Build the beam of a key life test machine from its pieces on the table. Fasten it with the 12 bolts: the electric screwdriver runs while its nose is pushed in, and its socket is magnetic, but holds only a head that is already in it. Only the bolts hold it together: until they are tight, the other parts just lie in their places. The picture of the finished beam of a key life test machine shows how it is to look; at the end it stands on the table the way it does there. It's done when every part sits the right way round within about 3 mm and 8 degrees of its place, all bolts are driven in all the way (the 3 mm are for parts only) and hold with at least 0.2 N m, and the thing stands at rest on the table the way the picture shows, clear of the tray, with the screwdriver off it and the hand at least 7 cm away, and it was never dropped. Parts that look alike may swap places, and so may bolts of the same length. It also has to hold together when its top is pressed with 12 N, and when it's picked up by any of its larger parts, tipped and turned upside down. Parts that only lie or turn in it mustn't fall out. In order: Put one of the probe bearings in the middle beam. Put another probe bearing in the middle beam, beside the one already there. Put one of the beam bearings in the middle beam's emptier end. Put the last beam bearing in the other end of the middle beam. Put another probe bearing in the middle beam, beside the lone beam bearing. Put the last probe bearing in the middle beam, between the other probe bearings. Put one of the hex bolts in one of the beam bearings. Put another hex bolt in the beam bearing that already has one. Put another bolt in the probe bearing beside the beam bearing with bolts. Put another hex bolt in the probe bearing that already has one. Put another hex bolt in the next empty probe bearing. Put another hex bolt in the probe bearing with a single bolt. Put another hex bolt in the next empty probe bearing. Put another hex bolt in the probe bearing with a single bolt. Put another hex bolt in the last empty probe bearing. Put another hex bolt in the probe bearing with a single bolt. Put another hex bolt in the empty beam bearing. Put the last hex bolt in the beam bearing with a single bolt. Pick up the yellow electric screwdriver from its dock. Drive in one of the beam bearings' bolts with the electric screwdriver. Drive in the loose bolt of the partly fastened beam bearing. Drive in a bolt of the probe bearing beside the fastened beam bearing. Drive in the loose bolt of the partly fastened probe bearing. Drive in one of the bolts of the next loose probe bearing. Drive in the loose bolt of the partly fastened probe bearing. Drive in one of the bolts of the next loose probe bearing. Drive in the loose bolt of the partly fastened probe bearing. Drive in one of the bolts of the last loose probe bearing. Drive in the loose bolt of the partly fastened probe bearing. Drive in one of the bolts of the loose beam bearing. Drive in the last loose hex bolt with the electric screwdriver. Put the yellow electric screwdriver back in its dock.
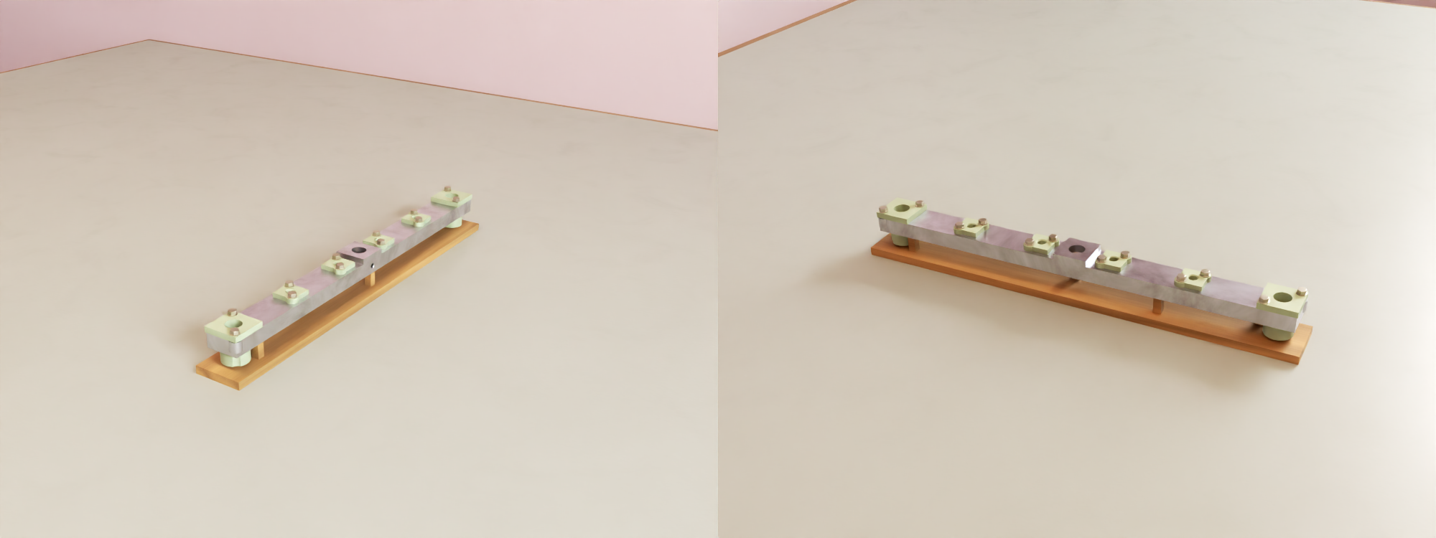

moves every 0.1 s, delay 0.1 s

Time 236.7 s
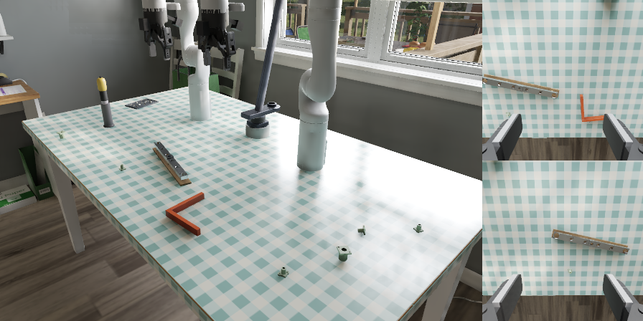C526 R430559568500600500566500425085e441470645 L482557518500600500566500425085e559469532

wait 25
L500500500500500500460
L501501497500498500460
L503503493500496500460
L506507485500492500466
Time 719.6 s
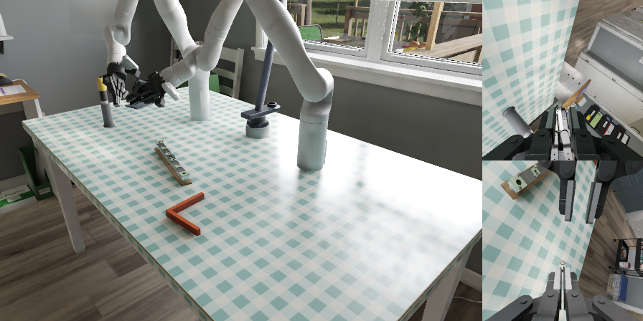C526 R382603582511567427471432433002e410482627 L396599576411546499464429439015e499492561

R499498493 L488504502505497504500e488511505
L493503502
L497501501
R499500500
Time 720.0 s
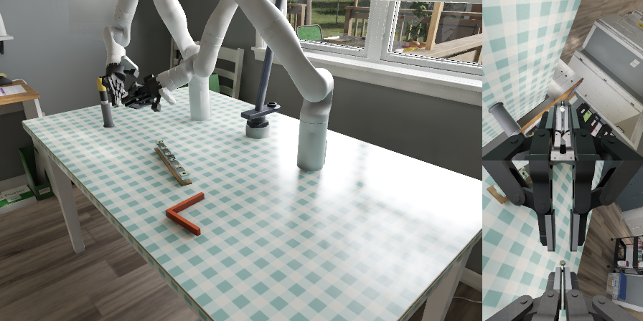C526 R382603580511566426470431434002e410482626 L393600577410543499468431435015e495495562

L500500500
hold
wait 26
L499500500
L497501500501500500500
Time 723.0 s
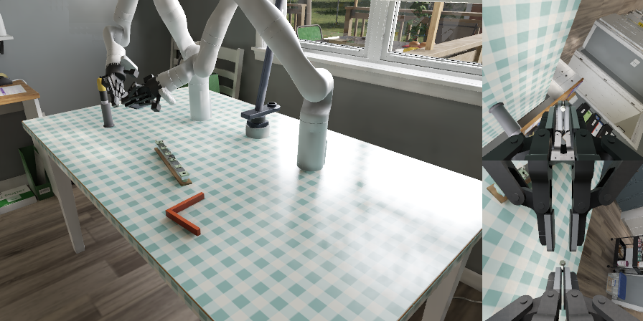C526 R382603580511566426470431434002e410482626 L393600577410543499468431435015e495495562

L495502499501500501500
L493504498
L492505498501499501500
L492504498
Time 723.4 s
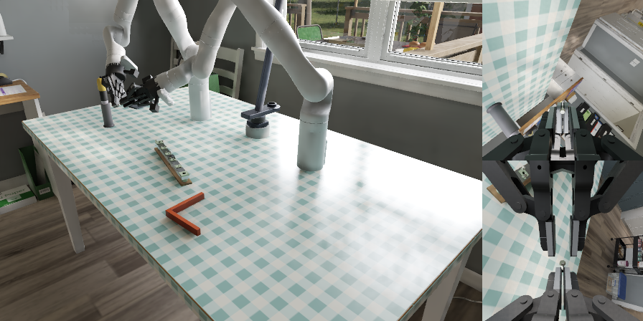C526 R382603580511566426470431434002e410482626 L390601577409542499469431434015e493498562

L494503500
L495501500
L498501501
hold
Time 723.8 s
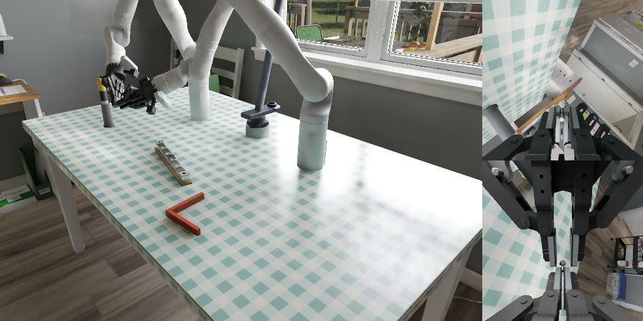C526 R382603580511566426470431434002e410482626 L388603576409541499470432434015e491499562

L500500501
hold
L500500500500500500485
hold
hold
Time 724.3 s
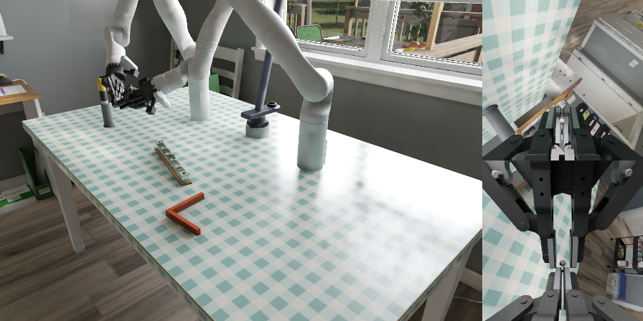C526 R382603580511566426470431434002e410482626 L388603577409541499470432434015e491499562

hold
hold
hold
hold
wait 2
